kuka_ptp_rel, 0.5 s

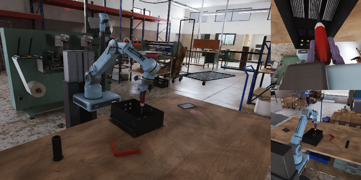R joints -2 43 0 71 -30 93 -40, 637 12 219, -20 -5 -98, 25 -97 0, 27. Torso joints 481. Base. Camera 1338 -778 559, -67 69 -28, 70 71 4

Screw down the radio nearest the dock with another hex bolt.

PTP_REL {A1 0.04, A2 0.73, A3 0.11, A4 1.24, A5 0.95, A6 -2.54, A7 1.18}
GRIP(0.3)
